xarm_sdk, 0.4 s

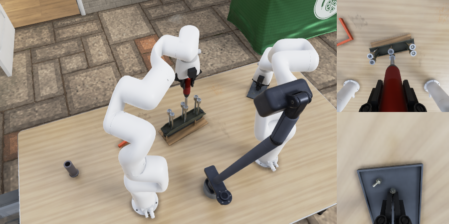R 484 -551 29, -2 3 -100, -80 -60 0, 3. L 375 -7 382, -1 0 -100, 0 -100 0, 34. Camera -383 346 1256, 57 -19 -80, -35 -94 -2
right.set_servo_cartesian([483.6, -550.7, 28.8, -179.9, 2.4, -52.9])
right.set_gripper_position(27)
left.set_servo_cartesian([375.0, -7.0, 382.2, 179.8, 0.5, 0.1])
left.set_gripper_position(325)

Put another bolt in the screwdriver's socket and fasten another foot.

right.set_gripper_position(0)
left.set_servo_cartesian([375.3, -6.0, 372.9, 179.7, 0.6, 0.0])
left.set_gripper_position(0)
